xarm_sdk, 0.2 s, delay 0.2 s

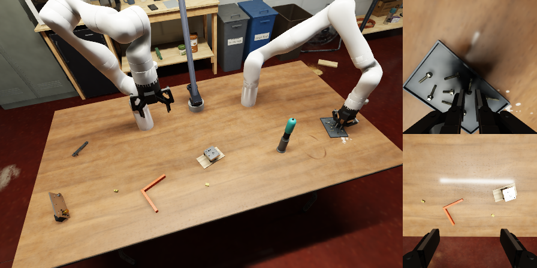R 399 -229 392, 0 0 -100, 0 100 0, 85. L 424 708 33, 0 0 -100, 88 48 0, 15. Camera 1001 -186 923, -64 13 -76, 26 96 -5
right.set_servo_cartesian([399.1, -228.6, 391.8, -179.9, -0.2, -179.9])
right.set_gripper_position(849)
left.set_servo_cartesian([423.7, 708.1, 33.2, -180.0, 0.0, 118.6])
left.set_gripper_position(154)

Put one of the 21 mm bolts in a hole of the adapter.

left.set_servo_cartesian([422.1, 708.0, 29.2, -180.0, 0.1, 112.1])
